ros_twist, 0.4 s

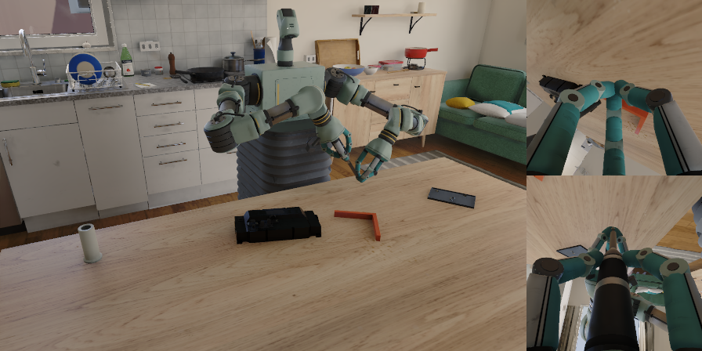R 427 14 182, 0 58 -82, -93 30 20, 24, tips 0 -22 146, 17 8 145, -17 8 145. L 430 96 79, 0 -58 -82, 1 82 -58, 0, tips 0 7 147, 4 -3 146, -4 -3 146. Base. Camera 1375 -708 625, -83 38 -41, 42 91 -1

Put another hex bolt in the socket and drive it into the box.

right_twist: {linear: {x: 0.001, y: -0.003, z: -0.010}, angular: {x: 0.00, y: 0.00, z: 0.00}}
right_gripper: {position: 0.009}
right_thumb: {thumb_x: 0.000, thumb_y: 0.000, thumb_z: 0.000}
right_index: {index_x: 0.000, index_y: 0.000, index_z: 0.000}
right_middle: {middle_x: 0.000, middle_y: 0.000, middle_z: 0.000}
left_twist: {linear: {x: 0.000, y: 0.000, z: 0.000}, angular: {x: 0.00, y: 0.00, z: 0.00}}
left_gripper: {position: 0.014}
left_thumb: {thumb_x: 0.000, thumb_y: 0.000, thumb_z: 0.000}
left_index: {index_x: 0.000, index_y: 0.000, index_z: 0.000}
left_middle: {middle_x: 0.000, middle_y: 0.000, middle_z: 0.000}
cmd_vel: {linear: {x: 0.000, y: 0.000}, angular: {z: 0.000}}
